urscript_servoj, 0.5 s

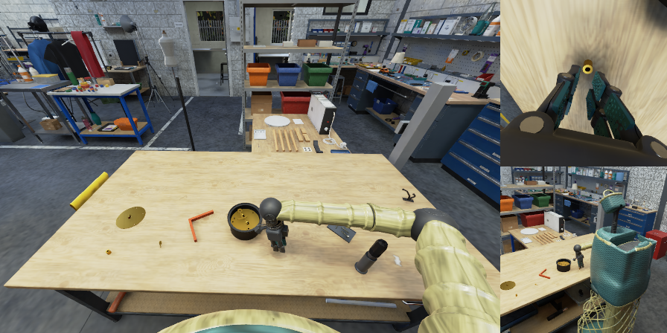R joints 68 40 88 121 69 99 9, 543 -116 44, -7 -23 -97, 96 -29 0, 22. Torso joints 695. Base. Camera 137 2 796, 79 2 -61, 3 -100 0
servoj([1.1854, 0.7051, 1.5405, 2.1128, 1.2097, 1.7245, 0.1527])
rq_move(205)
set_torso([0.695])
set_base([0.000, 0.000, 0.0000])

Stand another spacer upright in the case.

servoj([1.1785, 0.7020, 1.5297, 2.1037, 1.1955, 1.7124, 0.1506])
rq_move(204)
